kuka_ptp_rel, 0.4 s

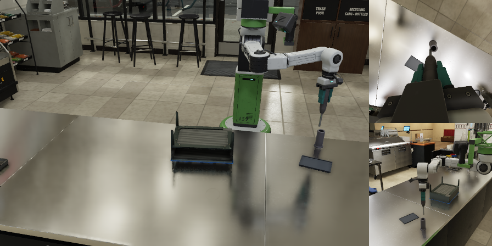R joints -1 89 -86 116 91 -94 -98, 643 385 271, 0 0 -100, -57 82 0, 32. Torso joints 429. Base. Camera 2366 4 965, -87 -17 -45, -19 98 -1

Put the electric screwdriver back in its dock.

PTP_REL {A1 -1.81, A2 -0.57, A3 -0.90, A4 -0.99, A5 -1.33, A6 0.27, A7 -0.69}
GRIP(22.1)
